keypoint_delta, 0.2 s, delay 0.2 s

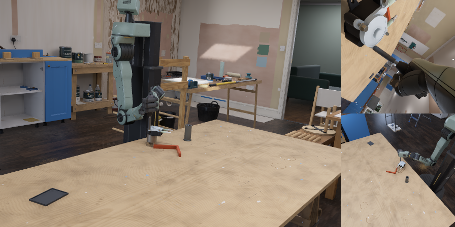R -140 404 1854, -75 10 -66, 66 3 -75, 0, tips 44 75 124, 27 46 79, 7 46 79, -13 43 72. Base. Camera 615, 1 22 98, 100 -7 0

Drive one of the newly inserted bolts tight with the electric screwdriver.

R502511499498494501498494501t499503498i501509491m500509493r499508492 B500500500
